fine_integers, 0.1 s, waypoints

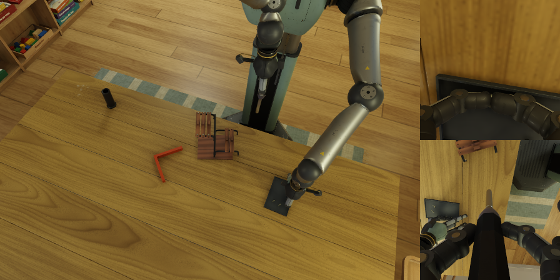R 389 36 377, 0 6 -100, -98 -19 -1, 22, tips 0 -21 144, 23 77 145, 0 18 145, -23 78 145. L 563 263 1, -12 0 -99, 99 0 -12, 0, tips 0 10 126, 23 -83 142, 0 -6 128, -23 -86 142. Base. Camera 1106 123 1143, -50 -20 -85, -37 93 0
38858,3586,37744,-23865,19747,644,2154,0,-2128,14422,2303,7715,14516,0,1796,14525,-2303,7751,14497,56303,26318,99,-21593,-21570,1295,0,0,964,12561,2303,-8315,14246,0,-633,12829,-2303,-8583,14200,0,0,0

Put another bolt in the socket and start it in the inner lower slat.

38918,3633,37844,-23989,19684,545,607,0,-147,13590,2303,7718,14512,0,-1199,12934,-2303,7807,14527,55941,26341,-467,-21577,-21499,1378,0,0,903,12690,2303,-8022,14399,0,-474,12788,-2303,-8972,13924,10,35,2
